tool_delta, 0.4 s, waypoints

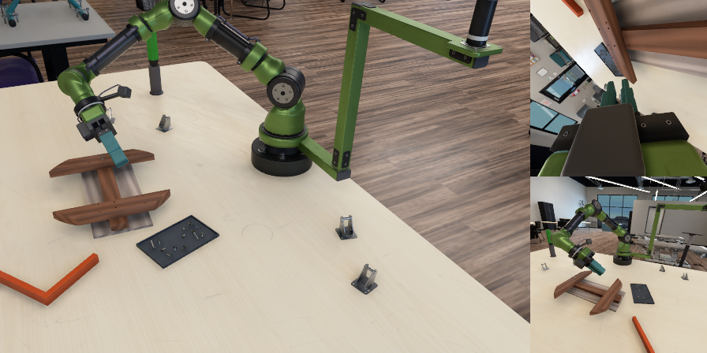R -311 560 940, 55 62 -57, -9 71 69, 13. Camera 674, 2 54 84, 100 -3 0

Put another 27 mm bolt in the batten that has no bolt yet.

R480472550471493436500
